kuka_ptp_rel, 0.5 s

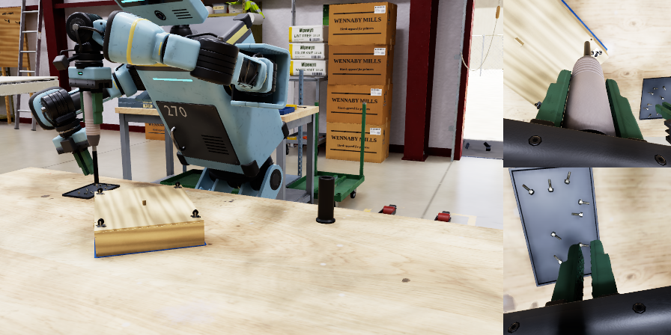R joints 92 35 -68 110 90 -99 49, 407 -118 833, -29 16 -94, -35 90 26, 9. L joints 128 25 -80 89 97 -103 64, 534 103 1015, 1 0 -100, -4 -100 0, 34. Torso joints 367. Base. Camera 1254 1146 1168, -77 -60 -22, -61 79 -1

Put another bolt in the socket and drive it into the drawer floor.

R: PTP_REL {A1 0.54, A2 1.68, A3 -2.69, A4 6.87, A5 -9.28, A6 0.83, A7 -13.52}
R: GRIP(9.7)
L: PTP_REL {A1 -0.87, A2 -1.57, A3 -0.72, A4 -1.75, A5 -0.97, A6 0.39, A7 0.77}
L: GRIP(0.6)
